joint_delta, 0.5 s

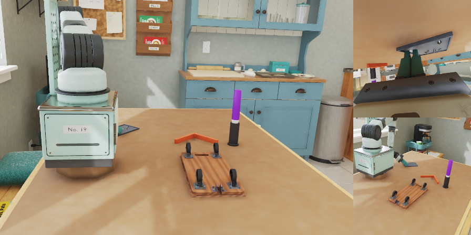R joints -105 68 -2 129 63 -56 20, 90 345 23, 69 38 -62, -48 88 0, 6. Camera 144 -1026 453, 14 95 -26, 99 -14 4

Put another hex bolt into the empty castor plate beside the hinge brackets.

R546389488573503548482494
